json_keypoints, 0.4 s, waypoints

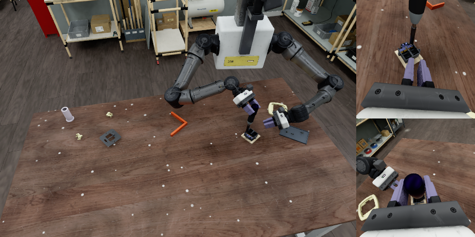R 497 -15 982, 70 58 -42, 64 -77 0, 37. L 482 89 846, 0 -87 -49, -100 0 0, 12. Base. Camera 1284 -388 1824, -66 -1 -75, 1 100 -2
{"right": {"points": [413.5, -85.2, 1032.2, 479.0, 6.7, 982.3, 515.7, -37.3, 982.3]}, "left": {"points": [481.9, 193.5, 904.5, 465.7, 88.8, 846.0, 497.5, 88.8, 846.0]}, "base": [0.0, 0.0, 0.000]}

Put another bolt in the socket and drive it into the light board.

{"right": {"points": [414.0, -84.9, 1028.6, 491.1, -6.9, 978.8, 504.6, -23.0, 978.9]}, "left": {"points": [481.9, 193.6, 904.5, 465.8, 88.8, 846.0, 497.6, 88.8, 845.9]}, "base": [-0.1, 0.0, 0.000]}
